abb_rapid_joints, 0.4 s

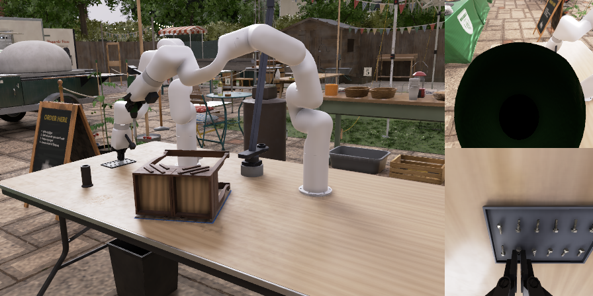R joints -59 3 -14 157 -18 11 -141, 173 -684 32, -2 -18 -98, 100 -8 0, 5. L joints 29 17 14 91 47 49 102, 482 -190 359, -7 -76 -64, -100 9 0, 29. Camera 1466 958 544, -77 -59 -23, -60 80 -3
T_ROB_R: MoveAbsJ [-59.2,2.9,-14.0,157.0,-17.7,11.0,-141.3], vmax, fine, tool0;
T_ROB_R: g_MoveTo 4.8;
T_ROB_L: MoveAbsJ [29.4,16.8,13.9,91.0,47.4,49.4,102.2], vmax, fine, tool0;
T_ROB_L: g_MoveTo 29.4;

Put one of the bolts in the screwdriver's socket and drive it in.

T_ROB_R: MoveAbsJ [-61.2,5.0,-10.2,151.3,0.5,22.4,-157.2], vmax, fine, tool0;
T_ROB_R: g_MoveTo 7.4;
T_ROB_L: MoveAbsJ [29.4,16.7,13.9,91.0,47.5,49.5,102.2], vmax, fine, tool0;
T_ROB_L: g_MoveTo 0.0;
